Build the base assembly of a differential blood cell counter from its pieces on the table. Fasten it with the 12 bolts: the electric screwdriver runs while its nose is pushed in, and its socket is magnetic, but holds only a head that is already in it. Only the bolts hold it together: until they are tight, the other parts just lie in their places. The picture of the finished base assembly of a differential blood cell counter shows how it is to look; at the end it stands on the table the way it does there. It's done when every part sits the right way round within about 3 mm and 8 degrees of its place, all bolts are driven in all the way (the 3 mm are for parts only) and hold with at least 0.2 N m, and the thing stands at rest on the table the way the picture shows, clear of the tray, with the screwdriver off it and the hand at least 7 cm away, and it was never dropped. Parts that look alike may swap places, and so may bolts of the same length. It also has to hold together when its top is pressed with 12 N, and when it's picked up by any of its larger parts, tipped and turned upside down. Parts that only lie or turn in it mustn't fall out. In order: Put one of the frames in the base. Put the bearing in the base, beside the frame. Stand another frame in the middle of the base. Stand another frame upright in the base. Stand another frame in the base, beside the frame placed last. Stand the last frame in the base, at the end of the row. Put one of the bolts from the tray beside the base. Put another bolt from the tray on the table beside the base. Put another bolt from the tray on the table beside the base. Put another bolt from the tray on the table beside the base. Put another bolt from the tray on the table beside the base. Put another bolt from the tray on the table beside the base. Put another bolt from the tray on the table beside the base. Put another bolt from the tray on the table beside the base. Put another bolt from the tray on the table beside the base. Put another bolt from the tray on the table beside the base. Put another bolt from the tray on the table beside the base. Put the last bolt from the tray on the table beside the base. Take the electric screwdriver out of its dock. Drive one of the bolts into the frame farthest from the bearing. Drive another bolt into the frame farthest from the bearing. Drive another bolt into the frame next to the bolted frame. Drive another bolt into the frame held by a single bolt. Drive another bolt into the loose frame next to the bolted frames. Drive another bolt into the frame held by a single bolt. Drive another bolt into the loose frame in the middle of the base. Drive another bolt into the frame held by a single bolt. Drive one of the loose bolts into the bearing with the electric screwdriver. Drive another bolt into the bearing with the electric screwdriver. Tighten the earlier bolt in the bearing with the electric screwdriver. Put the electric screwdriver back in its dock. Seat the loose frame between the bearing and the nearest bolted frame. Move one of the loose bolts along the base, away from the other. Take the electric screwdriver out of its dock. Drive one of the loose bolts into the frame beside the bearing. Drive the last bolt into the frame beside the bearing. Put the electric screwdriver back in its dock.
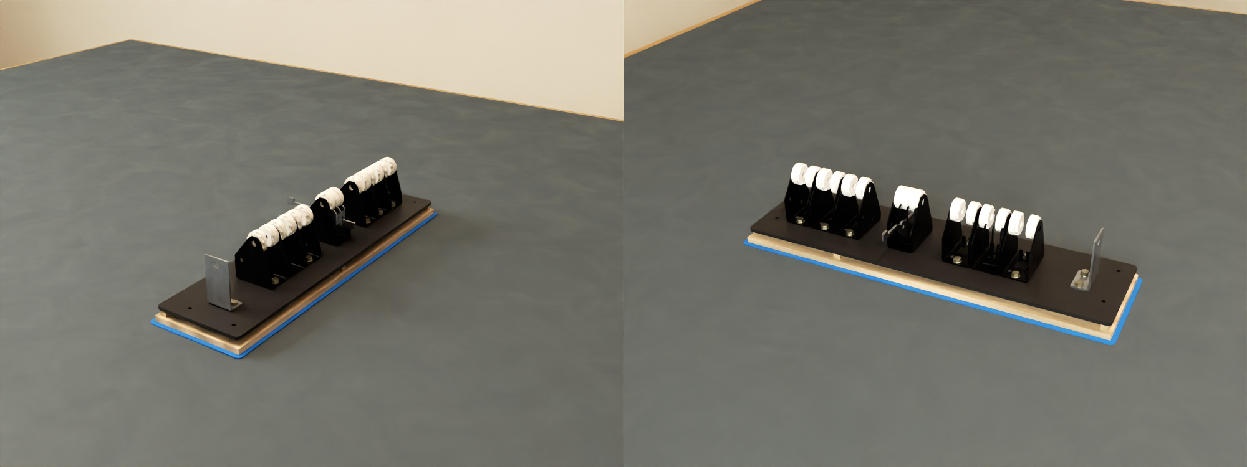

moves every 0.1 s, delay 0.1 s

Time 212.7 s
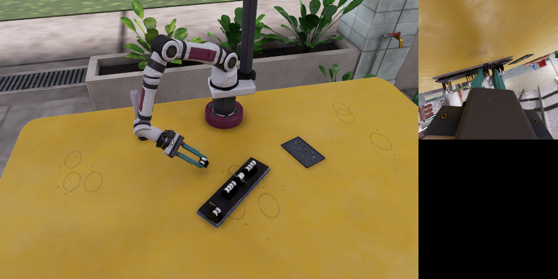C543 R494704443584551482541462583022

R526504505471483496500
R520511505478487496500
R511513504487493498500
R504512502
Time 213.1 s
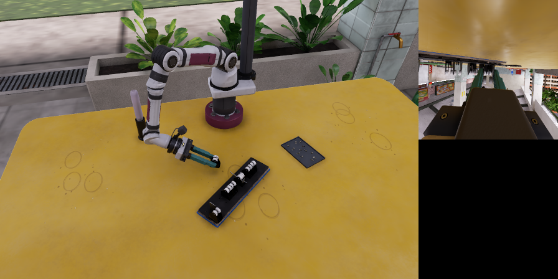C543 R505707445591539484519496598022

R501509501
R500506500500500500500
R500504500
R500503501
